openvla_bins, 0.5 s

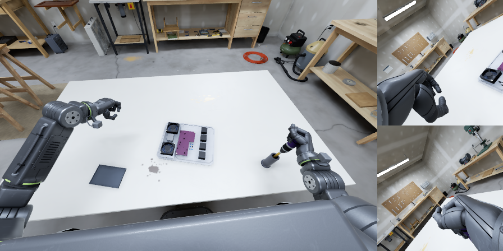R 374 9 521, -58 -60 54, 81 -47 34, 0, tips 29 55 86, 17 35 53, 4 31 57, -7 25 56, -18 24 54. L -309 -51 588, 9 37 93, -31 89 -33, 3, tips 15 -28 91, 15 -51 91, 6 -36 62, -8 -34 56, -18 -33 50. Base. Head -6 54. Camera 1454, 0 -59 -81

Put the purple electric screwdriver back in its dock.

128 134 136 128 128 128 0 128 128 128 128 128 128 128 128 128 128 128 128 128 128 128 128 128 128 128 128 128 9 128 128 128 128 128 128 128 128 128 128 128 128 128 128 128 128 128 128 128 128
